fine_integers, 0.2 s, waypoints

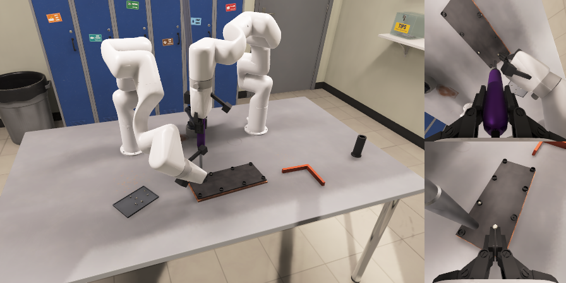R 470 -106 92, -36 62 -70, 87 50 0, 2. L 431 -98 299, 1 0 -100, 82 -57 1, 30. Camera 1318 -363 816, -80 28 -54, 32 95 2
46989,-10630,9170,-12046,-20830,-5068,186,43087,-9751,29901,27767,14621,83,3008

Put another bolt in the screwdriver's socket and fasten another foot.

46270,-11003,9170,-11854,-20917,-4987,0,43078,-9734,29981,27768,14618,89,0
